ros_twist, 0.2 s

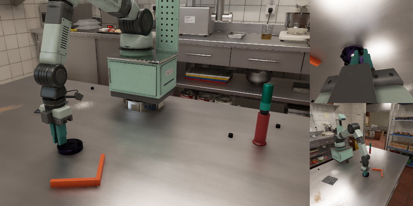R 487 -62 34, 0 0 -100, -11 -99 0, 15. Camera 1084 568 480, -84 -40 -36, -42 91 0

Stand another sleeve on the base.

twist: {linear: {x: 0.001, y: 0.000, z: -0.008}, angular: {x: 0.00, y: 0.00, z: 0.00}}
gripper: {position: 0.000}
